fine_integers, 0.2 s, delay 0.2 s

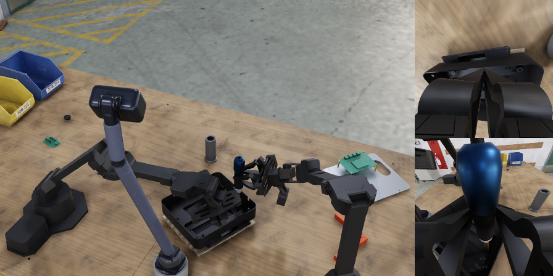R 288 -92 182, -9 94 -33, 100 9 0, 29. L 148 -87 107, 25 0 -97, -70 70 -18, 0. Camera -810 -521 1282, 70 34 -63, 42 -91 -2
28768,-9159,18190,-13781,-15041,-9690,2937,14757,-8704,10669,-11344,26748,-1414,0

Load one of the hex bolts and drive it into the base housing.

28934,-9193,17967,-13793,-14964,-9684,2484,14757,-8715,10669,-11343,26753,-1439,0
